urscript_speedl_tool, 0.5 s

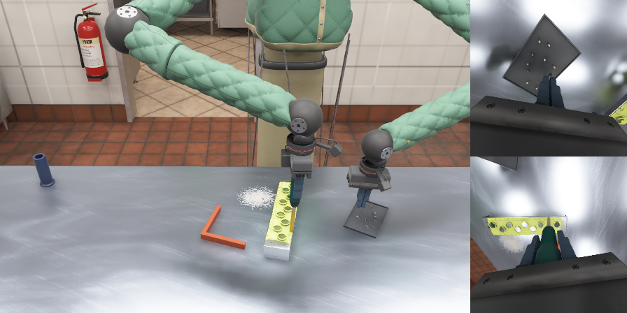R 155 680 856, 0 100 0, -1 0 -100, 34. L 376 834 977, -6 100 1, -100 -6 6, 2. Base. Camera 877, 0 56 83, 100 0 0

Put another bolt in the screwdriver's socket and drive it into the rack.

speedl(in_tool([0.000, 0.000, 0.000, 0.00, 0.00, 0.00]), a=5) # right
rq_move(255) # right
speedl(in_tool([0.011, 0.024, -0.024, -0.17, -0.06, -1.38]), a=5) # left
rq_move(255) # left
set_base([0.000, 0.000, 0.000])
